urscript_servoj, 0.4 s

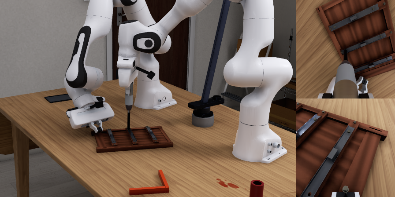R joints 10 29 10 133 86 44 24, 483 -107 38, -7 76 -64, 100 9 0, 2. L joints -63 -13 118 132 16 44 -1, 356 -68 206, -1 0 -100, 71 71 -1, 32. Camera 1359 1529 774, -54 -78 -31, -83 56 2
servoj([0.1803, 0.5066, 0.1661, 2.3260, 1.5053, 0.7643, 0.4233]) # right
rq_move(249) # right
servoj([-1.0921, -0.2184, 2.0531, 2.2974, 0.2803, 0.7657, -0.0240]) # left
rq_move(153) # left

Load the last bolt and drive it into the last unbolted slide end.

servoj([0.1813, 0.5135, 0.1669, 2.3214, 1.5081, 0.7625, 0.4203]) # right
rq_move(255) # right
servoj([-1.0989, -0.2285, 2.0597, 2.2956, 0.2883, 0.7727, -0.0309]) # left
rq_move(255) # left
